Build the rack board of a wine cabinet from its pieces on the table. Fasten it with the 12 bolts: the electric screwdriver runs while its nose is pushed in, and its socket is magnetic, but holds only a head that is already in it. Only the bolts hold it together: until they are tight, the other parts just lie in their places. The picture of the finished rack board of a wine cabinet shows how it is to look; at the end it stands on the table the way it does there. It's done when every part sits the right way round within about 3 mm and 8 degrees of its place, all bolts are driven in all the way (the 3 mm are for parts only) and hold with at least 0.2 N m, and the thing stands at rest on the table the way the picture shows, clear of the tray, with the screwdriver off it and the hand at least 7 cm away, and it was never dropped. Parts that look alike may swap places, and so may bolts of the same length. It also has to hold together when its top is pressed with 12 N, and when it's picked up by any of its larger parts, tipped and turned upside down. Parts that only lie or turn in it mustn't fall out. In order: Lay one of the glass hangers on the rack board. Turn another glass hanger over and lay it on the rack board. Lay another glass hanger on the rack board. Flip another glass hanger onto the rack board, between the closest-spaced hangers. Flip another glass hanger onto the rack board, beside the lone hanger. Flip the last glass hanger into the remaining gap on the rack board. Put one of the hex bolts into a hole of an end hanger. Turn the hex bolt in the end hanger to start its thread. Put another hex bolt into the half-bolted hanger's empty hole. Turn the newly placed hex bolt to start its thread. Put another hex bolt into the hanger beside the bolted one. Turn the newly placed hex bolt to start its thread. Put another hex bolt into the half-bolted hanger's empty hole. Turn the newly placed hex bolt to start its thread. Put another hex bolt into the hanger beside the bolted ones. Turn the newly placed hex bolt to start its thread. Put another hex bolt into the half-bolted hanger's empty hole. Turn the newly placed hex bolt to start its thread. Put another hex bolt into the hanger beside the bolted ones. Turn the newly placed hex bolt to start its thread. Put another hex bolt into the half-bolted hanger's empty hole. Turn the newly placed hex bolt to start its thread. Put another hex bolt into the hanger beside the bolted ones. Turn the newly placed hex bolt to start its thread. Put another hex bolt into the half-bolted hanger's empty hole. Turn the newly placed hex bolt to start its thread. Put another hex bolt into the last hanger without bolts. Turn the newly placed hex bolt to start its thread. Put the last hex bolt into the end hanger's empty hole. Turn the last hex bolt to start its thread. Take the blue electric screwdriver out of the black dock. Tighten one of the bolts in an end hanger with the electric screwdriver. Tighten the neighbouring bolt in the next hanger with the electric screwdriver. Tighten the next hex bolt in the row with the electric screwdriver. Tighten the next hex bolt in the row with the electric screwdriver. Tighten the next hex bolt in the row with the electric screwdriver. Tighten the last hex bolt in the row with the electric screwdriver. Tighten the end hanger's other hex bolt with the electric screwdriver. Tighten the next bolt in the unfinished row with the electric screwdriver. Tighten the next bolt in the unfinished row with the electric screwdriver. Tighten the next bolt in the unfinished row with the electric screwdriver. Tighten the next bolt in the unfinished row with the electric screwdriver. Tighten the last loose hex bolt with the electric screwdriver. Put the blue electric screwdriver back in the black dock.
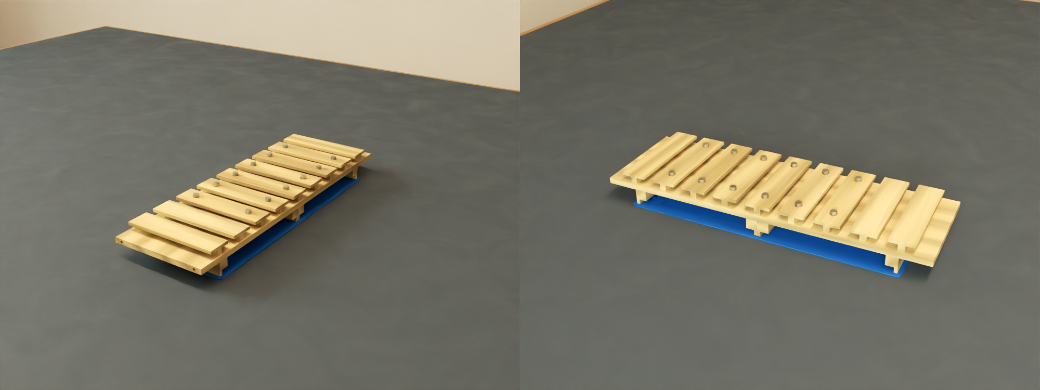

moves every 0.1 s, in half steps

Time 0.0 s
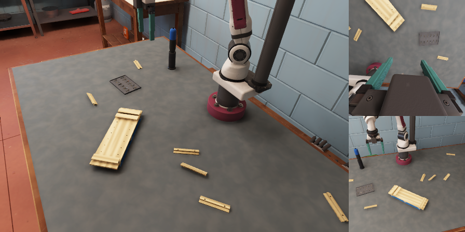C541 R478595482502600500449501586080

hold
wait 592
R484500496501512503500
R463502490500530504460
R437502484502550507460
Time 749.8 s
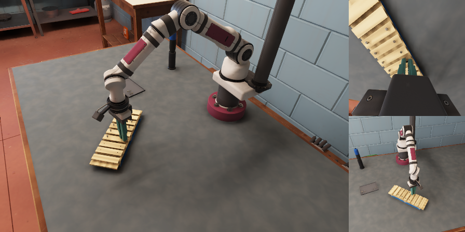C541 R461663407499600500563501423006

R499506497497568501515
R499504497499536502510
hold
hold
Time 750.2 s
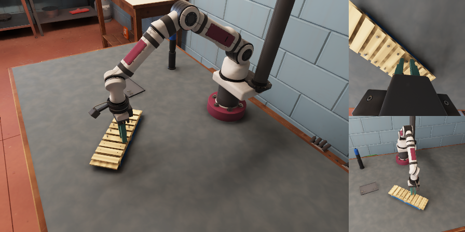C541 R461663406498600501544501410016

hold
hold
hold
hold
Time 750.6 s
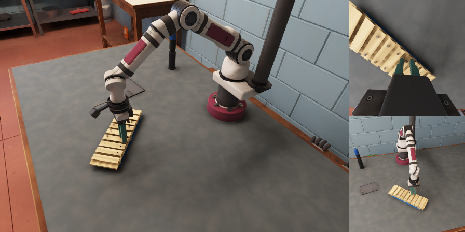C541 R461663406498600500544501410016

hold
hold
hold
hold
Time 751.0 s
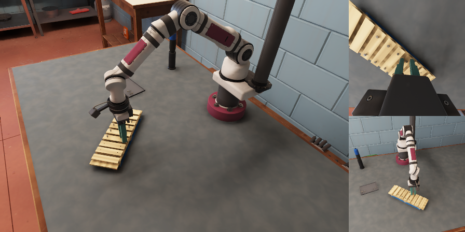C541 R461663406498600500544501410016

hold
hold
hold
hold
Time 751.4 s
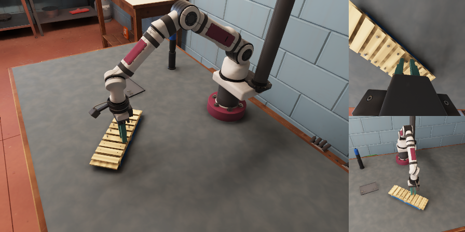C541 R461663406498600500544501410016

hold
hold
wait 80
R500498500
R500490500
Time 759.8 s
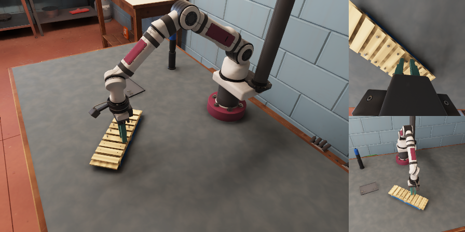C541 R461663406498600500544501410016

R499480502
R499474513
R497472529
R494476555500498500500
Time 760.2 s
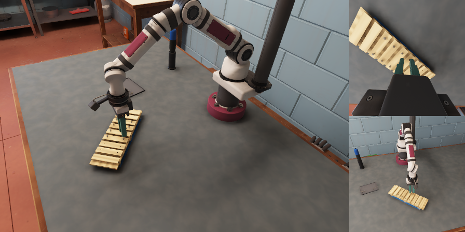C541 R460658410498600500544501410016

R492482576500496500495
R489488596
R487492606501496498500
R487498611
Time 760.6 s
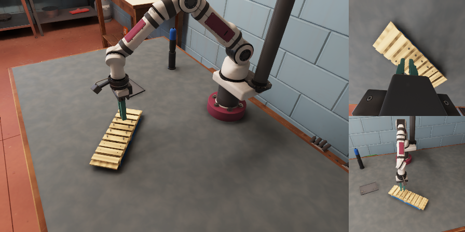C541 R458655430498600499547500412011

R490500610503496499500
R493502609502494501500
R491502608502494501500
R489502607503496499500
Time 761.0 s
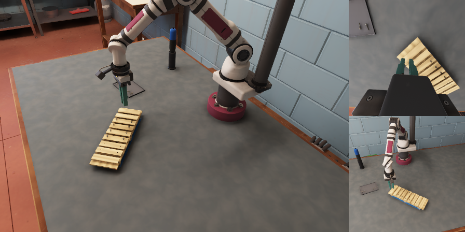C541 R456656452498600499550500413011

R488500609503496499500
R489502612502496501500
R491506612502494501500
R489512612
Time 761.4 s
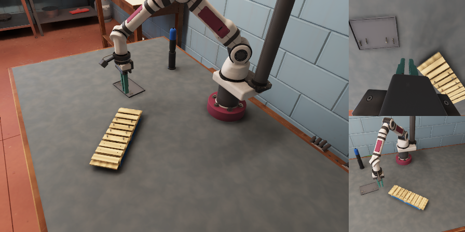C541 R454656475498600499553500415011

R486518604503496499500
R488526587503496499500
R489532567
R494534543
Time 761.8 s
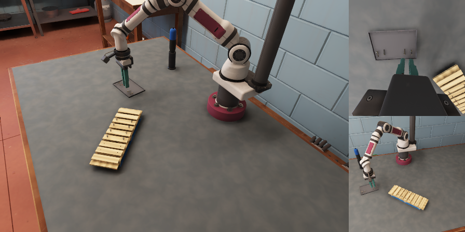C541 R452662491499600499555500416011

R498534523
R499528508
R500522500
R499512497501498503500
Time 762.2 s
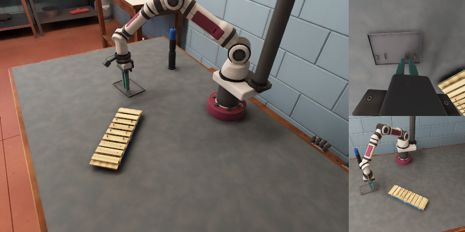C541 R452667492499600500555500416011

hold
hold
R499500502
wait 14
R500506500
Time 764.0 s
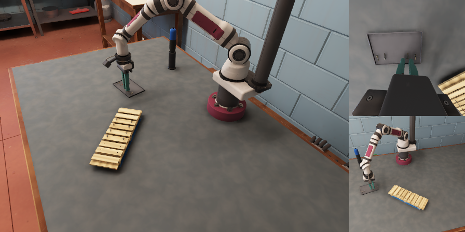C541 R452667492498600500555501417011

R500512500
R500514500
R500514500500498500500
R500512500
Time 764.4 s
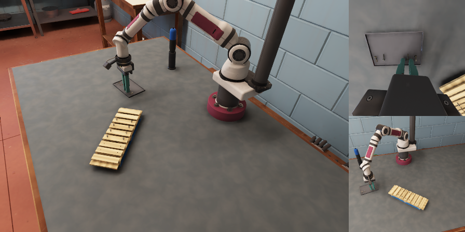C541 R452670492498600500556501417011

R500508500
R500506500
R500506500
hold
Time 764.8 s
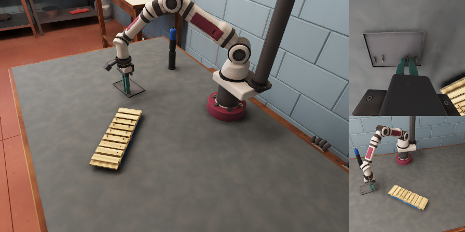C541 R452671493498600500556501417011

R500502500500500500489
hold
hold
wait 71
R500500500
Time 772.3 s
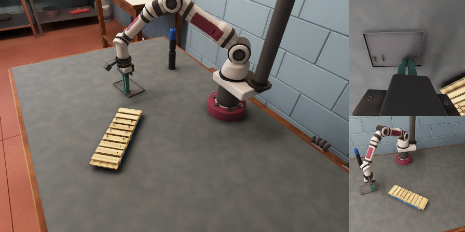C541 R452671492498600500556501417006

R500492500
R502480501
R502462501501502498500
R506450496501494496500
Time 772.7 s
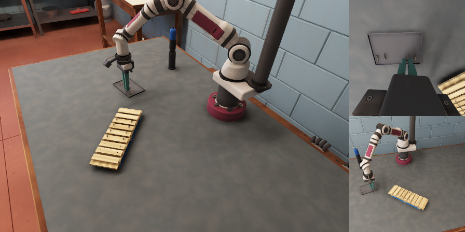C541 R452666493498600500556501417006

R519446484505476491500
R536450473509454487500
R547458467514432480500
R552468464516416474500
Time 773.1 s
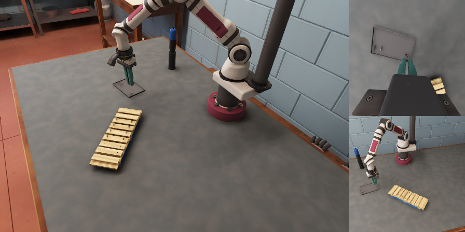C541 R459656487506599509582501443006

R554476465516408470500
R553480469517404468500
R545484472517402466500
R537490476516402463500
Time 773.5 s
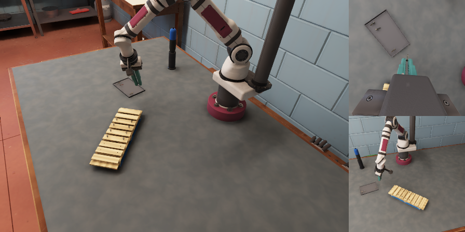C541 R469652482514595529598483506006

R530494477517404462500
R523496479517406462500
R517498479518408460500
R508500479520408459500
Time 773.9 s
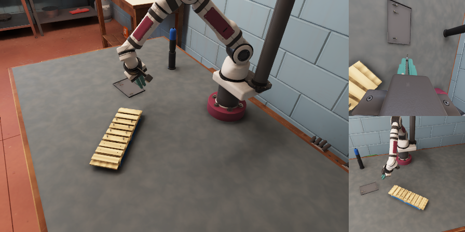C541 R473651478513586550566455560006

R500500478523410457500
R494500476523412457500
R487500473525414456500
R479500471527416457500
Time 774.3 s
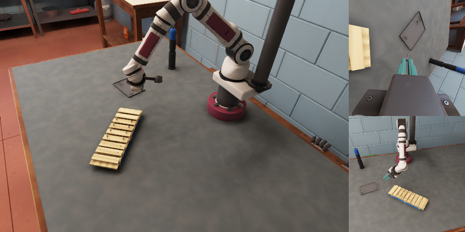C541 R470651472499573569504431573006

R472498466530418456500
R468498460532420456500
R464498454535422458500
R460498448539424459500
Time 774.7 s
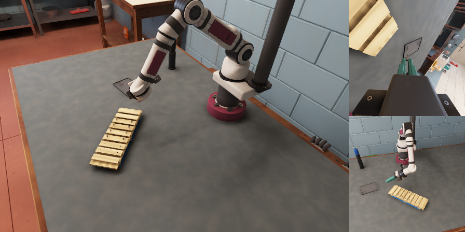C541 R463650463478558578447425540006

R454500442543426461500
R452500435544428463500
R453500426547428467500
R452502417548430469500
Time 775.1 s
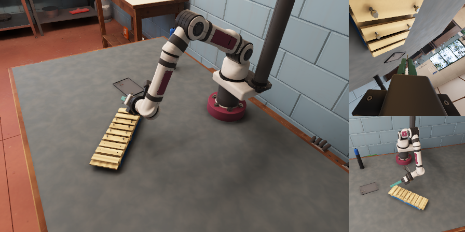C541 R454650449451541577422439483006

R452504407552432471500
R454506397554436476500
R461506391555438480500
R467506386553440484500
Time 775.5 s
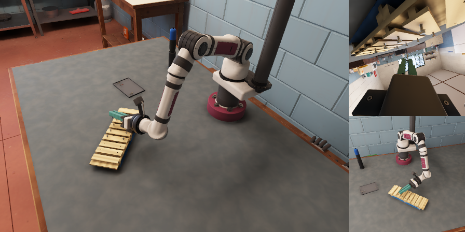C541 R445651427425524562433470432006

R475506386550444487500
R483506393544452491500
R490508410536462495500
R494512433527472496500
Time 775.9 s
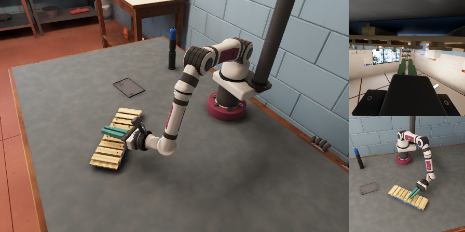C541 R443653407410513542457497410006

R498516456518480498500
R499518476509488499500
R498514489
R499510497
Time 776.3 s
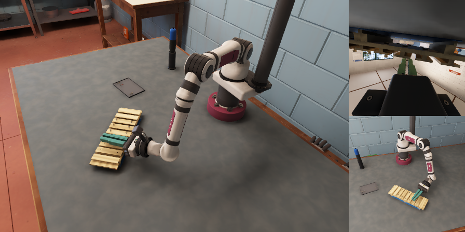C541 R442656402408512537464504407006

R498508499
R500506500
R500504500
hold
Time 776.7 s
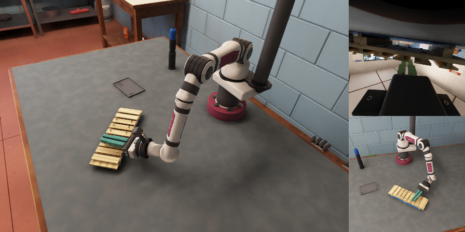C541 R442657402408512537464503407006

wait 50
R500502500
R498504499
R499504497
R501504498
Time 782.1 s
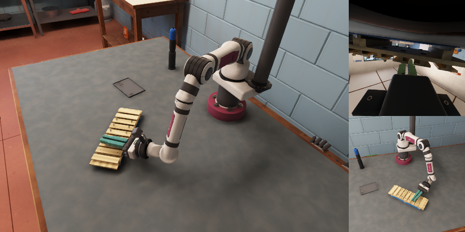C541 R442658402408512537463503407006

R500504500
hold
R500502500
hold
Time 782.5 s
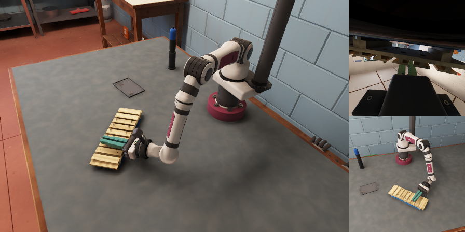C541 R442659402408512537464503407006

R500504500
hold
R500504500
R500504500
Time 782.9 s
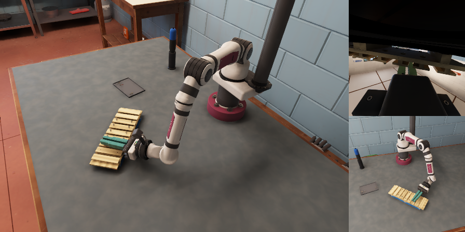C541 R442659402408512537463503407006

R500504500
R500504500
R500504500
R500504500
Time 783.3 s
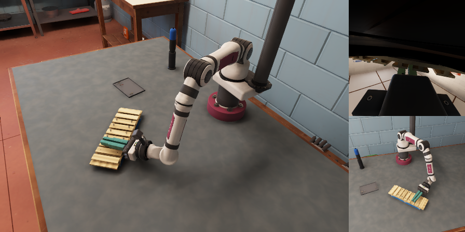C541 R442660402408512537463503407006

R500504500
R500504500
R500504500
hold
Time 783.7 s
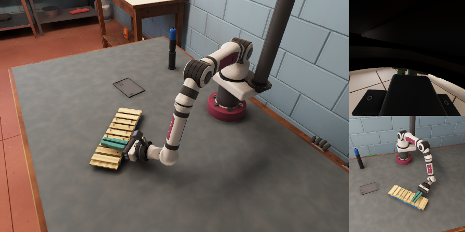C541 R442661402408512537463503407006

R500502500
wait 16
R500500500501500498514
R500500500501500498506
R500500500500500500500
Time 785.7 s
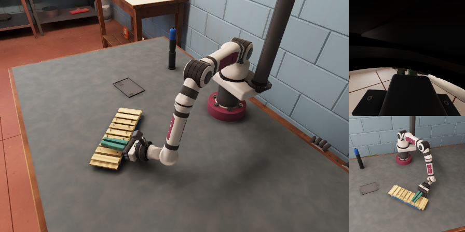C541 R442661402408512537463504407015

hold
hold
R500494500497500492500
R500490500491500479500
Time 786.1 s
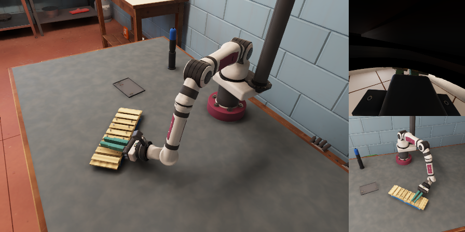C541 R442661402408513537464503407012

R499492502487500467500
R501496503484502457500
R501498503480502452500
R501502503476502446506
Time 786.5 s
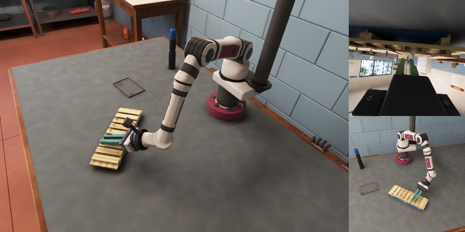C541 R442660402416542534464503407012

R501504503475502441500
R502506501477502442500
R501504498477502444500
R501506498475502443500
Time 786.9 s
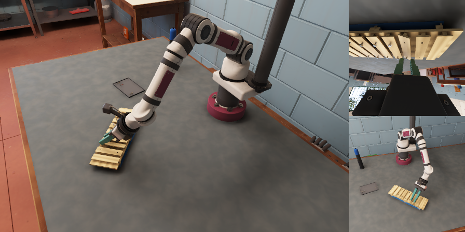C541 R443661403440576526464503407018

R501504498475502443500
R501504498477502444500
R503506497478502446500
R505506498477500448500
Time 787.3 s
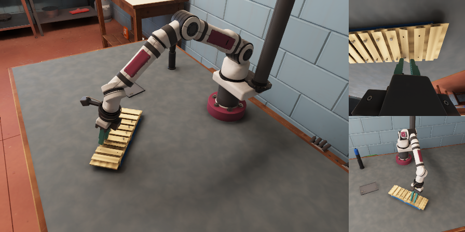C541 R443661402474596513463502407018

R505506498480500456500
R504504500483500466500
R503504499491500479500
hold
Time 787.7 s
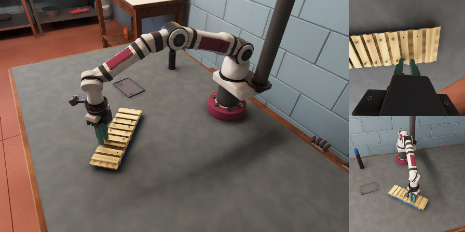C541 R444662402498600502463501407018

hold
hold
hold
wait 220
R500500500500500500505
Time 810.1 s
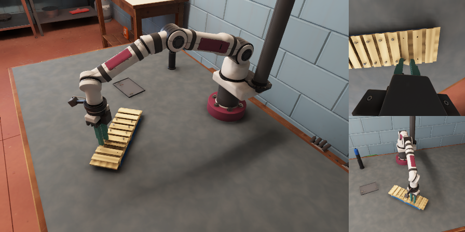C541 R444662402499600502463501407018

hold
hold
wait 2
R502500501
R503500503
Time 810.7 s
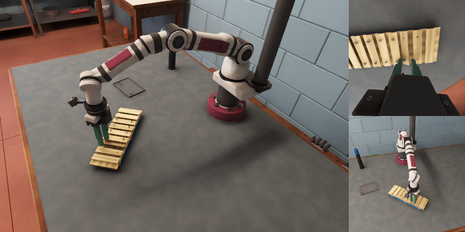C541 R444662402499600502463501407023

hold
hold
R500502500
R500504500
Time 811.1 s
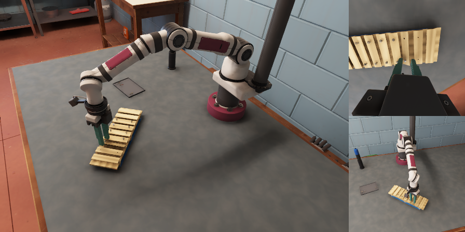C541 R444662402499600502463501407023

R501504498
hold
R499500497
R500500496
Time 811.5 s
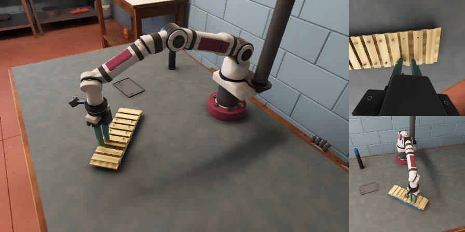C541 R444663402499600502463501407023

R500500496
R500500496
R498500495
hold
